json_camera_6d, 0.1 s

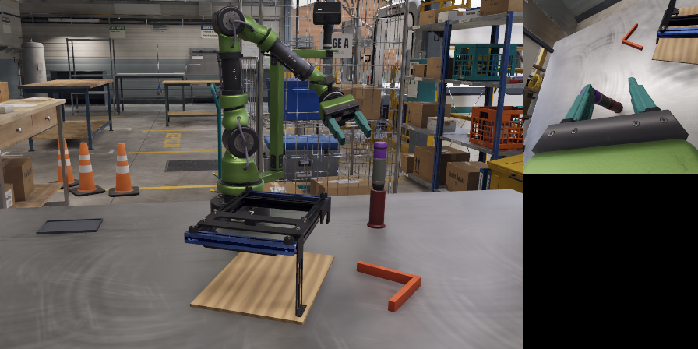R 237 -102 1282, 33 73 -61, -94 28 -17, 62. Camera 431, 0 -97 -22
{"arm": {"position": [0.237, -0.102, 1.282], "rotation": [-0.048, -0.628, -0.777, -0.944, 0.282, -0.170], "gripper": 0.062}}

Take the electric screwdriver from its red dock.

{"arm": {"position": [0.260, -0.079, 1.312], "rotation": [0.083, -0.667, -0.741, -0.927, 0.221, -0.303], "gripper": 0.062}}
